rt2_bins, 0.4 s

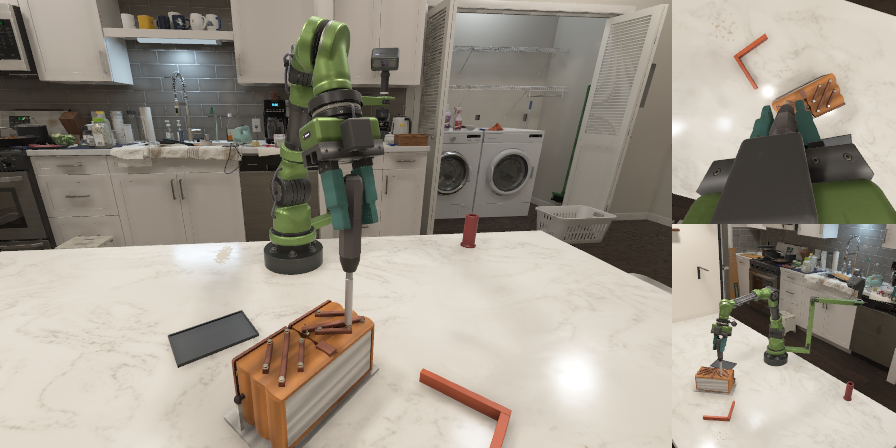R 404 -272 288, 32 -12 -94, -32 -95 1, 33. Camera 634 -599 417, -59 74 -33, 78 62 0

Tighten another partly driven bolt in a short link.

0 129 128 123 130 129 126 193
